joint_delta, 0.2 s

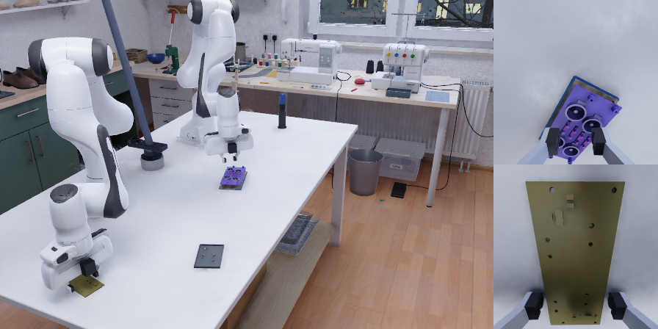R joints -52 25 -4 145 11 10 -54, 293 -733 774, 0 1 -100, 21 98 1, 70. L joints 22 14 21 150 -17 17 13, 356 52 835, 0 0 -100, 71 71 0, 34. Camera 1158 -1452 1587, -40 82 -42, 90 42 -2

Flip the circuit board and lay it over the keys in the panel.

R500502500500500498500500 L498496503500504504497500
